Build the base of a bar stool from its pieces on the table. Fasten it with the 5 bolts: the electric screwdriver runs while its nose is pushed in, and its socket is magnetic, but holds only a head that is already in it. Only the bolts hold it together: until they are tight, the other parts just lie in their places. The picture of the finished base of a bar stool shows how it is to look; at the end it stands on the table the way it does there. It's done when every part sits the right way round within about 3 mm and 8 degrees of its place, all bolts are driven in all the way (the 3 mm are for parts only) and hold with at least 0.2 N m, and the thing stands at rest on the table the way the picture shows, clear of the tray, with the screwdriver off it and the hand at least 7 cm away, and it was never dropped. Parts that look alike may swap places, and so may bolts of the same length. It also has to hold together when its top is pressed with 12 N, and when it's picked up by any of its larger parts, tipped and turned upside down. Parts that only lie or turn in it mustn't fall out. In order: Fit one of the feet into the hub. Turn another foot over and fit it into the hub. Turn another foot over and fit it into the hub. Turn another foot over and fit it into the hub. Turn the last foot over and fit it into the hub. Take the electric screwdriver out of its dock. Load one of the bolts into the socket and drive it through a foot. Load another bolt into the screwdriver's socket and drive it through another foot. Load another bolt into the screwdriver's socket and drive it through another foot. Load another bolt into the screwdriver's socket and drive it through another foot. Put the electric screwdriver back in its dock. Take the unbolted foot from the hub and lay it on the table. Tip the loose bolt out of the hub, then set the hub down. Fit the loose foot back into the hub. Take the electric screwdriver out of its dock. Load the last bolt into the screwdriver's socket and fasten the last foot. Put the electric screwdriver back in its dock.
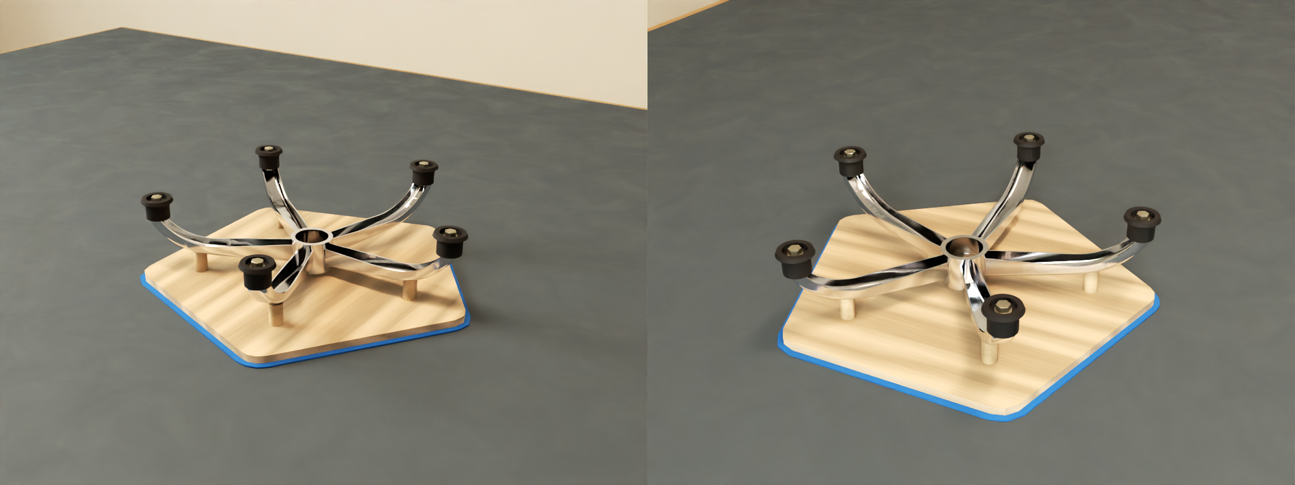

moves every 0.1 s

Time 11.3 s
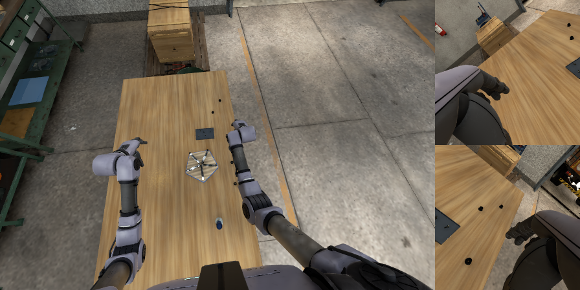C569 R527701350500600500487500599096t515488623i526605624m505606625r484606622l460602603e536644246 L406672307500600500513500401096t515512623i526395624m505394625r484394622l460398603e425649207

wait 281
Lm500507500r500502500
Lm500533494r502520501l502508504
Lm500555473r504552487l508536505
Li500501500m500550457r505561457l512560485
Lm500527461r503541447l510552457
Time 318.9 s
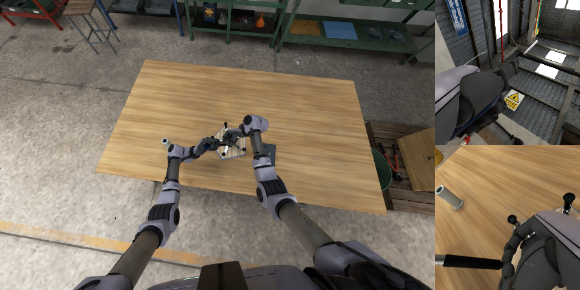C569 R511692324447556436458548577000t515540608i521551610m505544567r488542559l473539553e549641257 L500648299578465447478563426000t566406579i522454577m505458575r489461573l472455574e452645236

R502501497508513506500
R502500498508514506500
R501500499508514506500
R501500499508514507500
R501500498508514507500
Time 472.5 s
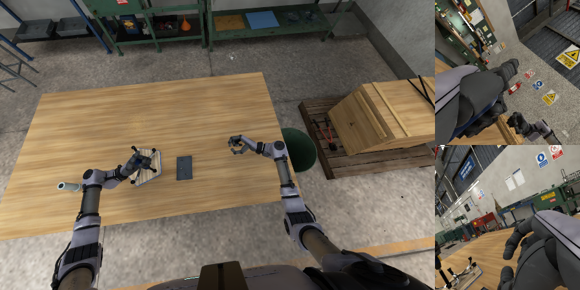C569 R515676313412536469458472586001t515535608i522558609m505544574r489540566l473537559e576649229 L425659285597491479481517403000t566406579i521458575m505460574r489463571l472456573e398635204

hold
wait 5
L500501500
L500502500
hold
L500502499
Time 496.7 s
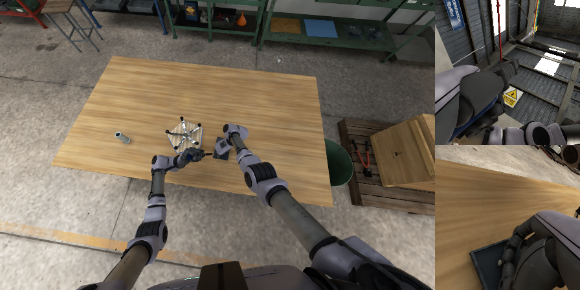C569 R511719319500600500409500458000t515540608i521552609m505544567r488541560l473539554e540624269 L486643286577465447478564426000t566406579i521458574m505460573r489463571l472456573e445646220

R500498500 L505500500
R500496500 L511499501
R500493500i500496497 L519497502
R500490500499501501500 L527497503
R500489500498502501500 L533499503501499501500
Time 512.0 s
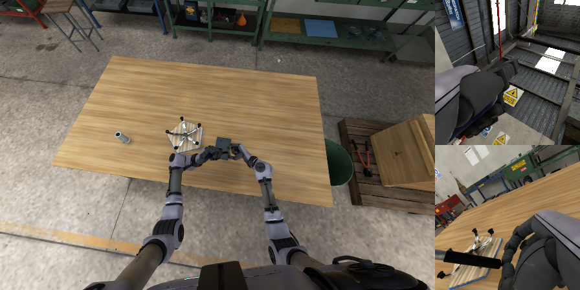C569 R516687312409541506508502600000t515540608i521551609m505544566r488542558l472539553e562649207 L506642287578466448479564426000t566406579i521458574m505460573r489464571l472456573e460645222

R500500500502505502500t501503499i500495496m500500499
R501500501498498499500m500500501r500500501l500500501 L500499501m500499494
R501499501496494497500
R500499501497494497500m500500501
R500499500498496498500r500499501
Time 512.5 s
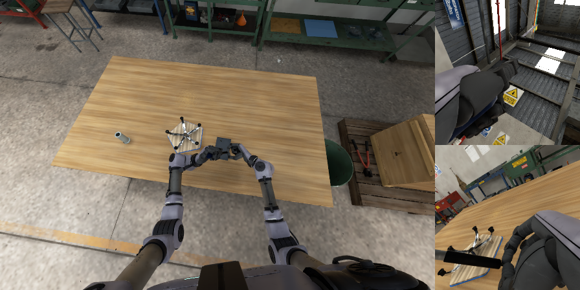C569 R516687312410543501503505600000t516540608i521552609m505545566r488542559l472540553e562649207 L506642287578466448479564426000t566406579i521459574m505461573r489464571l472456573e459645222

Rl500499501
hold
hold
Rt501504499i499494496r500501499l500500499
Rt501505498m500500499r500501498l500501498
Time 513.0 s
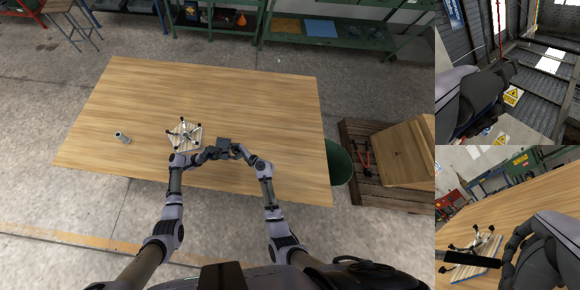C569 R516687312410543500503506600000t515540608i521552609m505544566r488542559l473539554e562649208 L506642287578466448479564426000t566406579i521459574m505461573r489464571l472456573e460645222

Ri499493495m500500498
Rm500500497r500501498l500501498 L500500500501500501500
hold
Rt502502499i500495496m500500499
Rt502503499m500500501r500499501l500500501
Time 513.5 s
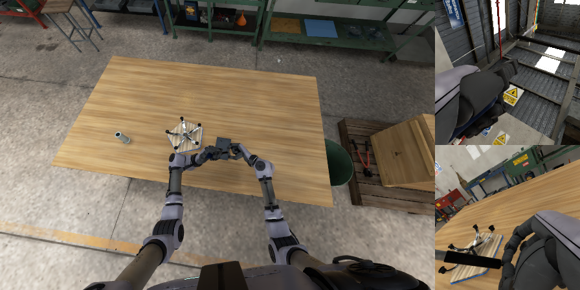C569 R516687312410543500503506600000t515540608i521552609m505544563r488543557l472540551e562649208 L506642287578466447478564426000t566406579i521459574m505461573r489464571l472456573e460645222

Rt502504499i500494496
Rt501505498i499493495
Rm500500499r500501499l500500499
hold
hold
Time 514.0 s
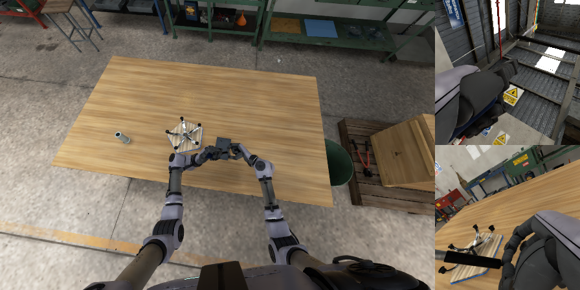C569 R516687312410543500503506600000t515540608i521552609m505544563r488543557l472540551e562649208 L506642287578466447478564426000t566406579i521459574m505461573r489464571l472456573e459645222

Rr500500499
Rm500501499
hold
hold
hold
hold
Rt502505498
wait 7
R499500500t501503499i500496497
Rt500501500i500499500
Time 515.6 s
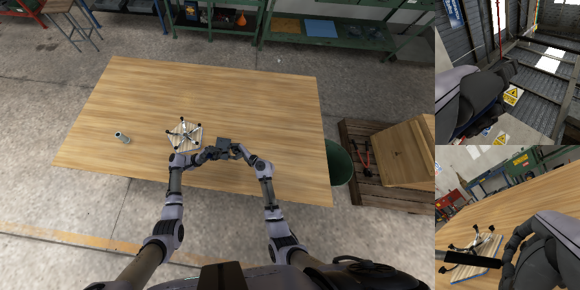C569 R516687312410543500503506600000t515540608i521552610m505545562r488543556l472540551e562649208 L506642287578466447478564426000t566406579i521459574m505461573r489464571l472456573e459645222

Rt500499500i500501500
hold
Rt500498500i500501500
Rt500498500i500502500
Rt500495500i500504500
Rt500497500i500505500m500499503r500499503l500499502
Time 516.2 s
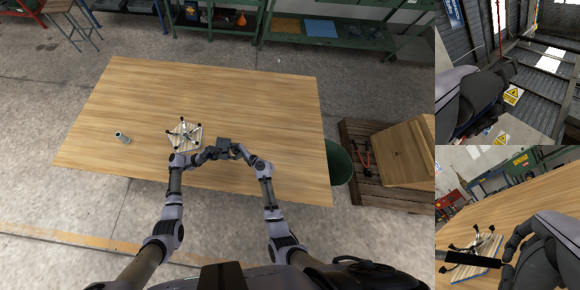C569 R516687312410543500503506600000t515537608i522555610m505545562r488543556l472540551e562649208 L506642287578466447478564426000t566406579i521459574m505461573r489464571l472456573e459645222

Rm500498507r500499505l500499504
Rt500499500m500498507r500499505l500499504
Rm500499507r500499505l500499505
Rm500500505r500499505l500499504
Rr500499504l500499503
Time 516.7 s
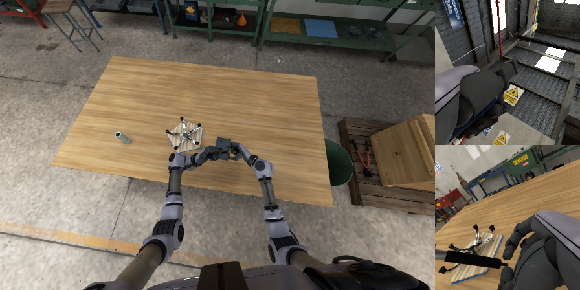C569 R516687312410543500503506600001t515534608i522558610m505543572r489541563l473538558e562649208 L506642287578466447478564426000t566406579i521459574m505461573r489464571l472456573e459645222

hold
Rm500500501l500500501
hold
Rr500500501
hold
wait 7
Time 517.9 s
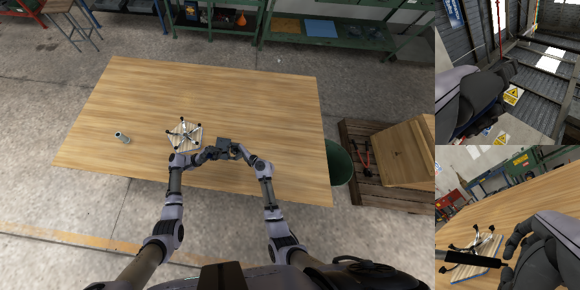C569 R516687312410543500503506600001t515534608i522558610m505543574r489540566l473538559e562649208 L506642287578466447478564426000t566406579i521459574m505461573r489464571l472456573e459645222

hold
hold
hold
hold
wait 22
R501500501 L497499502
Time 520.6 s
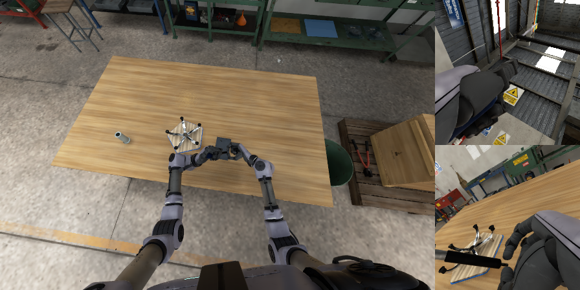C569 R516687312410543500503506600001t515534608i522558610m505543574r489540566l473538559e562649208 L506642287578466447478564426000t566406579i521459574m505461573r489464571l472456573e459645222

R503500501 L494499503499499501500
R507500501 L485499509497498504500
R510499501500500501500 L475499515495497506500
R512497502500499502500 L464499522493496508500
R513494503500499503500 L458501527491495509500
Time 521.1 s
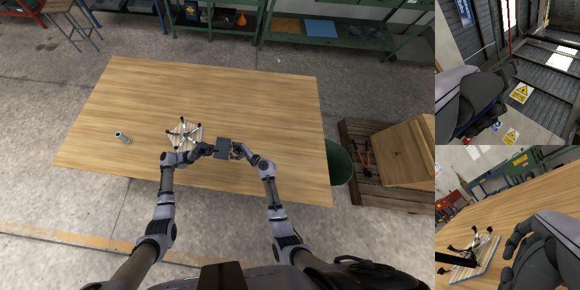C569 R520686313409542499502506600001t515534608i522558610m505543574r489540566l473538559e566649209 L496642294583469453477557421000t566406579i521459574m505461573r489464571l472456573e451645223

R512491503500498506500 L455500529490495510500i500500495
R509489502500497509500 L456499527490495510500
R507488503500496511500 L456498526491494511500r500498495
R506487503500496511500 L455498525491494511500
R504487503500496511500 L455498526490494510500
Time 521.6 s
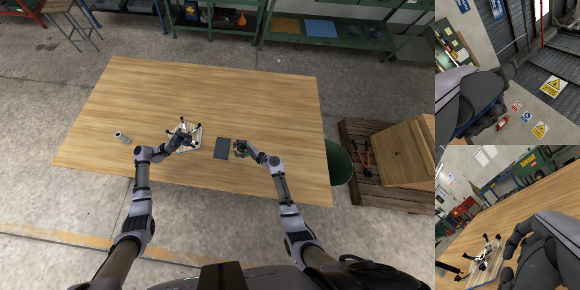C569 R524681314405529495497506600001t515534608i522558610m505543574r489540566l473538559e577647213 L475642307591477465476539411000t566406579i521459574m505461573r489464571l472456573e432642226

R503488503500496510500 L456499526490495510500
R503491502500497507500 L462501525492495510500
R503494502500499504500 L466503523493496509500
L477507516495497506500
L487511508497498503500
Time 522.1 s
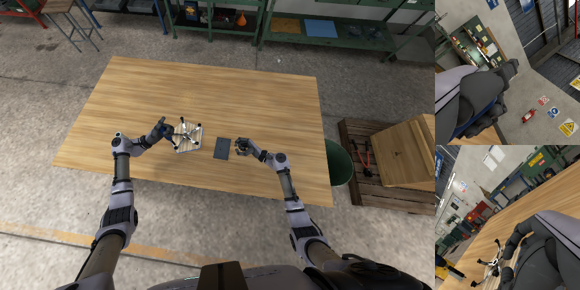C569 R525676315402517491491505600001t515534608i522558610m505543574r489540566l473538559e582646216 L454644321596488476479520404000t566406579i521459574m505461573r489464571l472456573e420635233

L496511503
L500507502
L501503501
L501501500500500501500
hold
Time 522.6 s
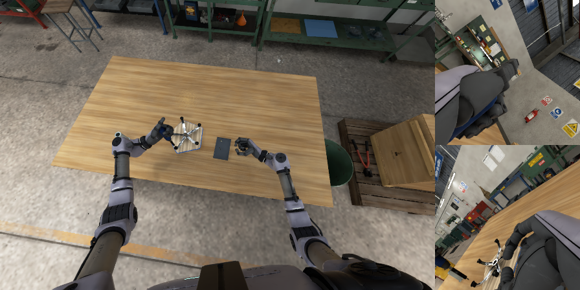C569 R526676315402517491491505600001t515534608i522558610m505543574r489540566l473538559e582646216 L453647322597488477479518404000t566406579i521459574m505461573r489464571l472456573e420634235

hold
L500499501500500501500
hold
hold
hold
hold
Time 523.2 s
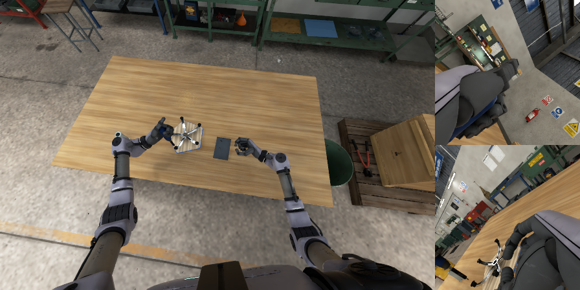C569 R526676315402517491491505600001t515534608i522558610m505543574r489540566l473538559e582646216 L453647322597489477479518404000t566406579i521459574m505461573r489464571l472456573e420634235

hold
hold
hold
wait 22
L500500500
L501503499
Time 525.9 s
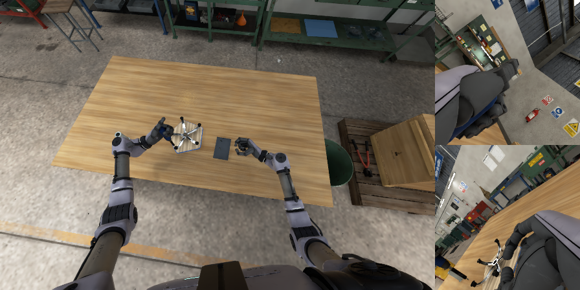C569 R526676315402517491491505600001t515534608i522558610m505543574r489540566l473538559e582646216 L453648322597489477479518404000t566406579i521459574m505461573r489464571l472456573e420634235

L501507498
L501509498
L501509499
L500507501
L500505501
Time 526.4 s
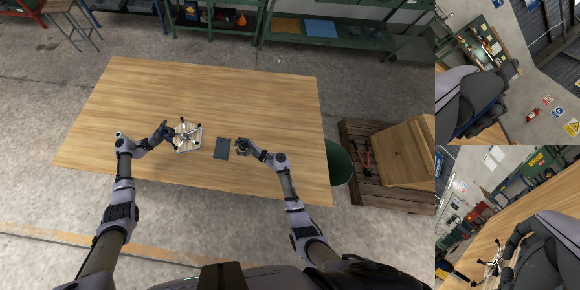C569 R526676315402517491491505600001t515534608i522558610m505543574r489540566l473538559e582646216 L454652321597489477479518404000t566406579i521459574m505461573r489464571l472456573e421634236

L500502501
hold
hold
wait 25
L500500500
L500500499
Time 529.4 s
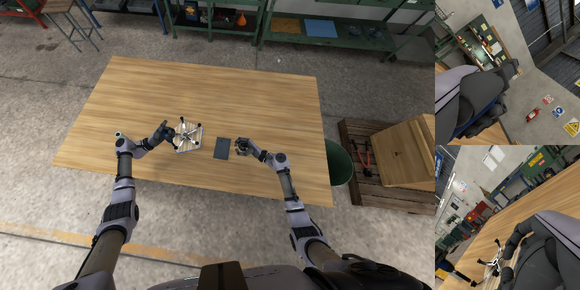C569 R526676315402517491491505600001t515534608i522558610m505543574r489540566l473538559e582646216 L454652321597489477479518404000t566406579i521459574m505461573r489464571l472456573e421634237

hold
L500500500
hold
L501500501
L500501501
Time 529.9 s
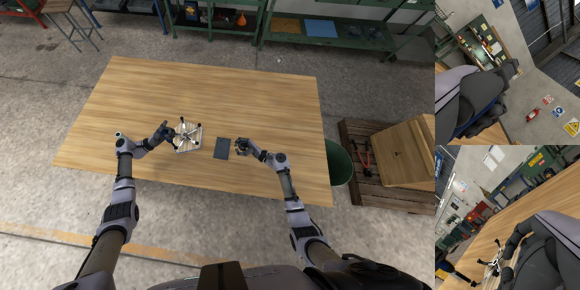C569 R526676315402517491491505600001t515534608i522558610m505543574r489540566l473538559e582646216 L454653321597489477479518404000t566406579i521459574m505461573r489464571l472456573e421634237

L500502500
L500503500
L500505500
L500499500
hold
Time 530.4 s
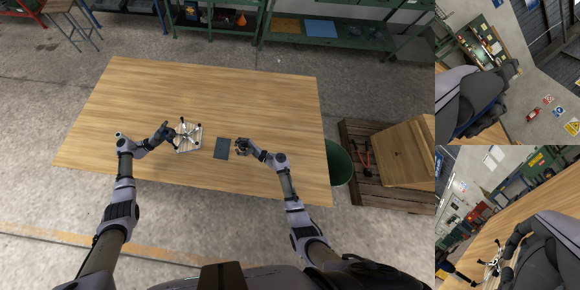C569 R526676315402517491491505600001t515534608i522558610m505543574r489540566l473538559e582646216 L454653321597489477479518404000t566406579i521459574m505461573r489464571l472456573e422634237

hold
hold
hold
hold
hold
hold
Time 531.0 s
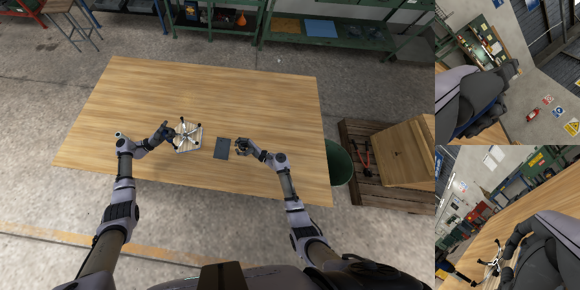C569 R526676315402517491491505600001t515534608i522558610m505543574r489540566l473538559e582646216 L454653321597489477479518404000t566406579i521459574m505461573r489464571l472456573e421634237

L500498500
hold
L500498500
L500499501
hold
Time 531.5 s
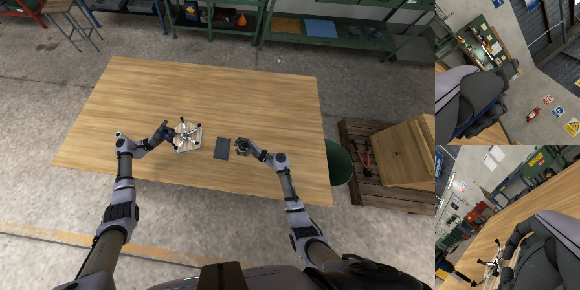C569 R526676315402517491491505600001t515534608i522558610m505543574r489540566l473538559e582646216 L454653321597489477479518404000t566406579i521459574m505461573r489464571l472456573e421634237

hold
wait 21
L500499499
hold
L500499499
hold
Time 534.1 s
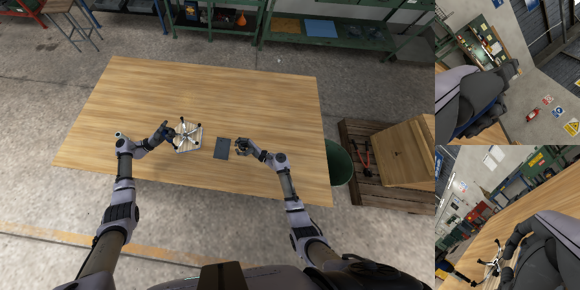C569 R526676315402517491491505600001t515534608i522558610m505543574r489540566l473538559e582646216 L454652321597489477479518404000t566406579i521459574m505461573r489464571l472456573e421634236

L500501500
hold
L500501500
L499501500
L500502500
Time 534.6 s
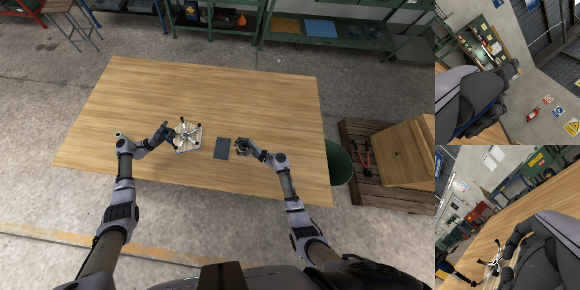C569 R526676315402517491491505600001t515534608i522558610m505543574r489540566l473538559e582646216 L454653321597489477479518404000t566406579i521459574m505461573r489464571l472456573e421634236

L500503500
L500504500
L500499500
hold
hold
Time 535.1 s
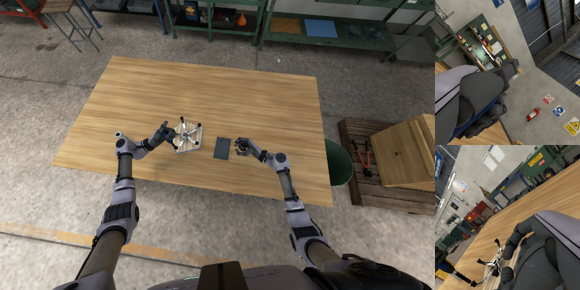C569 R526676315402517491491505600001t515534608i522558610m505543574r489540566l473538559e582646216 L454653321597489477479518404000t566406579i521459574m505461573r489464571l472456573e421634236

hold
hold
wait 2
L500497500
L500494500
L500489502
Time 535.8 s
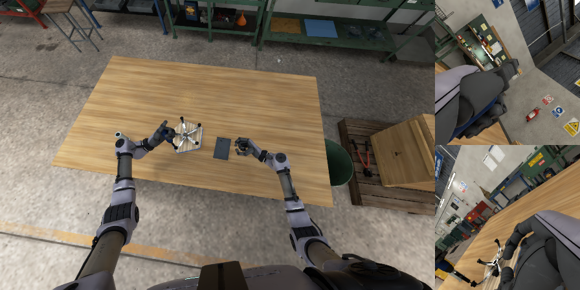C569 R526676315402517491491505600001t515534608i522558610m505543574r489540566l473538559e582646216 L454651321597489477479518404000t566406579i521459573m505461573r489464571l472456573e421634236

L500485503
L499486504
L498489503
L498493502
hold
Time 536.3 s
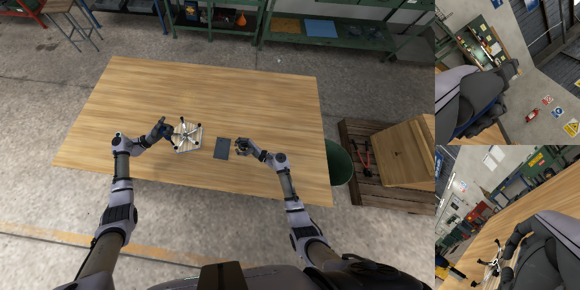C569 R526676315402517491491505600001t515534608i522558610m505543574r489540566l473538559e582646216 L453646322597489477479518404000t566406579i521459573m505461573r489464571l472456573e420634235

hold
hold
hold
hold
hold
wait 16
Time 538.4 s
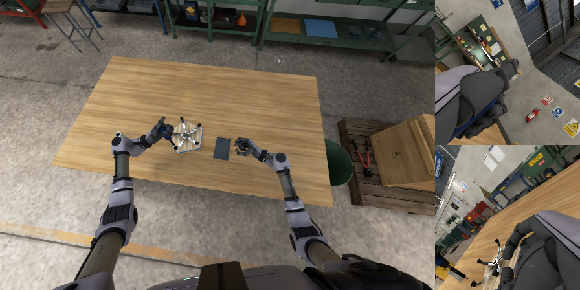C569 R526676315402517491491505600001t515534608i522558610m505543574r489540566l473538559e582646216 L453646322597489477479518404000t566406579i521459573m505461573r489464571l472456573e420634235

hold
hold
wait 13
L500500500
L500503499
L500506498
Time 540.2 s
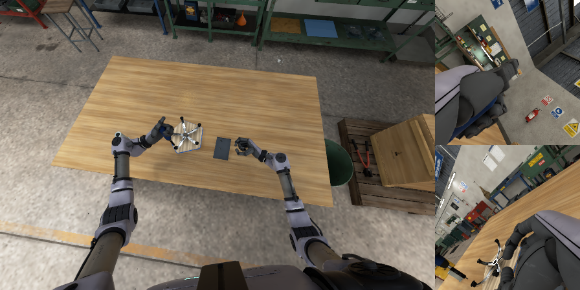C569 R526676315402517491491505600001t515534608i522558610m505543574r489540566l473538559e582646216 L453647322597489477479518404000t566406579i521459573m505461573r489464571l472456573e420635235

L500510497
L501512498
L501511499
L500508500
L500504500
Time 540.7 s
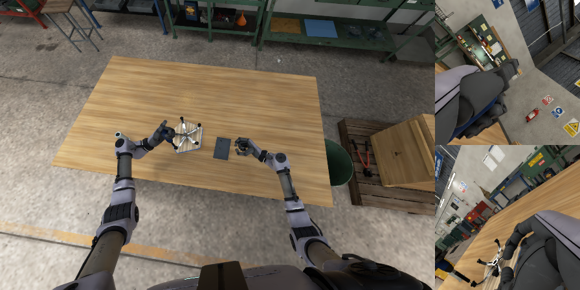C569 R526676315402517491491505600001t515534608i522558610m505543574r489540566l473538559e582646216 L454652321597489477479518404000t566406579i521459573m505461573r489464571l472456573e421634236

L500501500
hold
hold
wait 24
L499500501
hold
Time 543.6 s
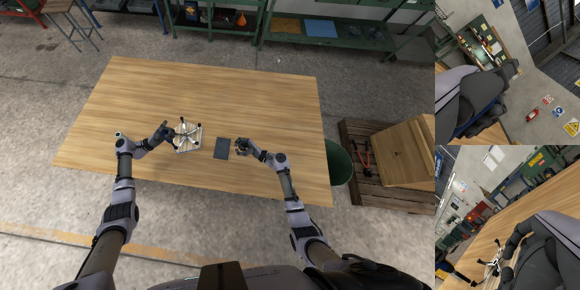C569 R526676315402517491491505600001t515534608i522558610m505543574r489540566l473538559e582646216 L454653321597489477479518404000t566406579i521459573m505461573r489464571l472456573e421634236

L500501501
hold
L500501500
hold
L500500500
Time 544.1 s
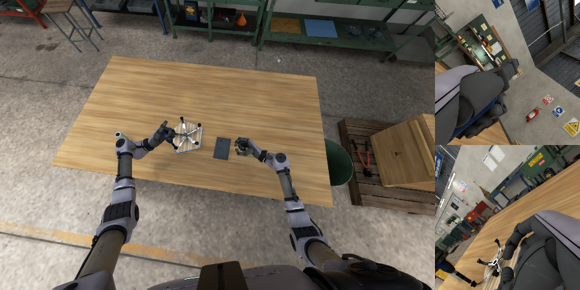C569 R526676315402517491491505600001t515534608i522558610m505543574r489540566l473538559e582646216 L454653321597489477479518404000t566406579i521459573m505461573r489464571l472456573e421634237

L500502500
L500504500
L501506500
L501506500
L500504500
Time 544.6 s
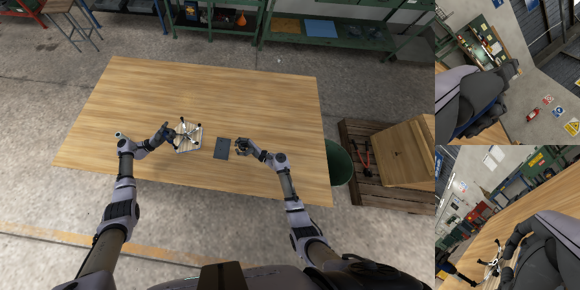C569 R525676315402517491491505600001t515534608i522558610m505543574r489540566l473538559e582646216 L454655321597489477479518404000t566406579i521459573m505461573r489464571l472456573e422633238

L500499499
hold
hold
hold
hold
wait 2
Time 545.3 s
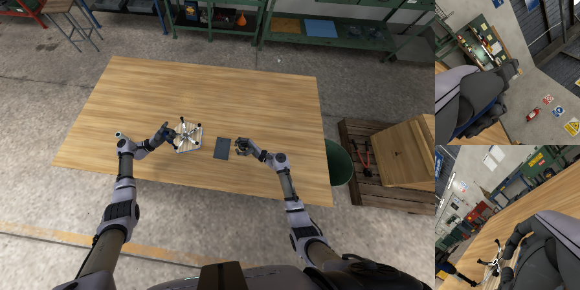C569 R526676315402517491491505600001t515534608i522558610m505543574r489540566l473538559e582646216 L454655321597489477479518404000t566406579i521459573m505461573r489464571l472456573e422634238

L500501501
L500503500
L500504500
L500505499
hold
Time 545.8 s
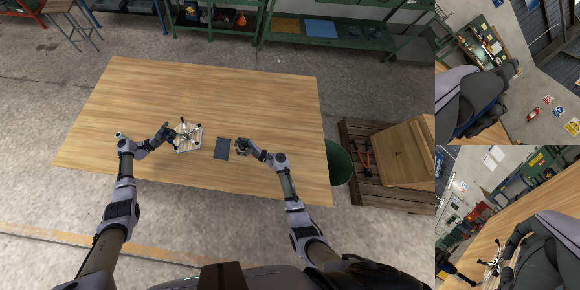C569 R526676315402517491491505600001t515534608i522558610m505543574r489540566l473538559e582646216 L454656321597489477479518404000t566406579i521459573m505461573r489464571l472456573e422633238

hold
hold
hold
hold
L499503499
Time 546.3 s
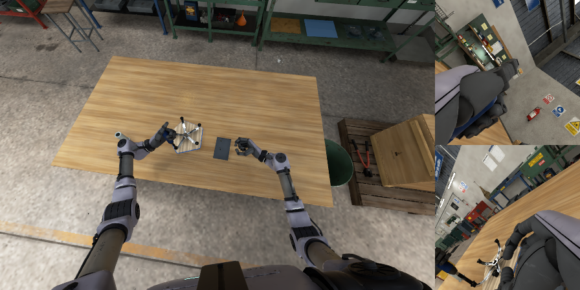C569 R526676315402517491491505600001t515534608i522558610m505543574r489540566l473538559e582646216 L454656321597489477479518404000t566406579i521459573m505461573r489464571l472456573e422633238

hold
hold
L500503499
hold
hold
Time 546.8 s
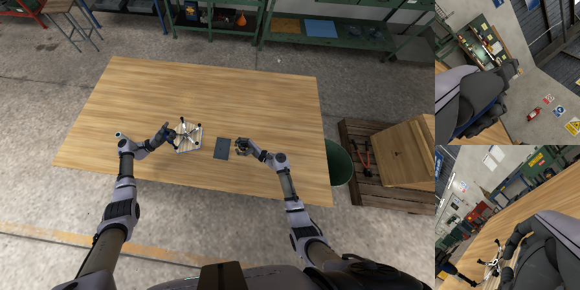C569 R526676315402517491491505600001t515534608i522558610m505543574r489540566l473538559e582646216 L454656321597489477479518404000t566406579i521459573m505461573r489464571l472456573e422633239

L499503499
hold
hold
hold
L499503499
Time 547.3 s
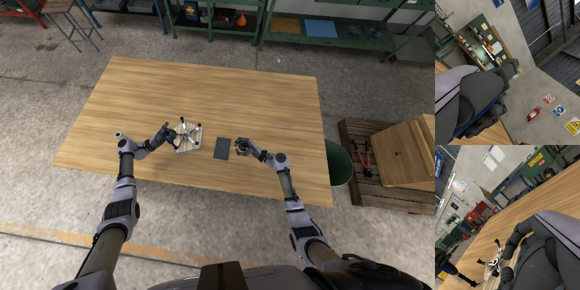C569 R526676315402517491491505600001t515534608i522558610m505543574r489540566l473538559e582646216 L454656321597489477479518404000t566406579i521459573m505461573r489464571l472456573e422633239

hold
hold
hold
L500503499
hold
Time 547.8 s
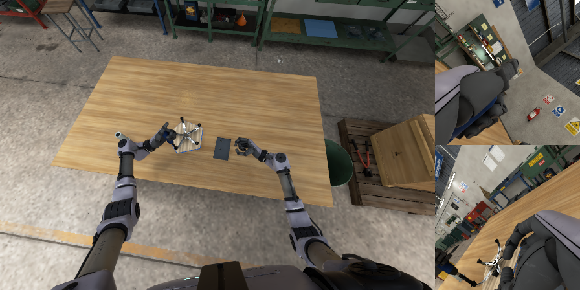C569 R526676315402517491491505600001t515534608i522558610m505543574r489540566l473538559e582646216 L454657321597489477479518404000t566406579i521459573m505461573r489464571l472456573e422633239

hold
hold
L499503499r500499494
hold
hold
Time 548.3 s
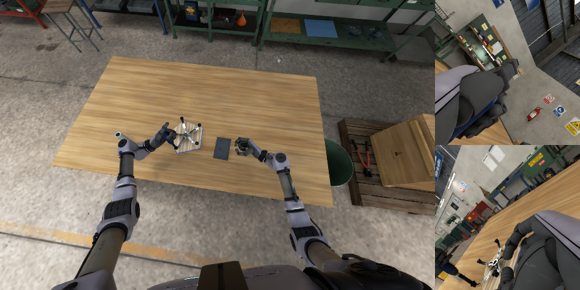C569 R526676315402517491491505600001t515534608i522558610m505543574r489540566l473538559e582646216 L454657321597489477479518404000t566406579i521459573m505461573r489464571l472456573e422633239

hold
L500503499
hold
hold
hold
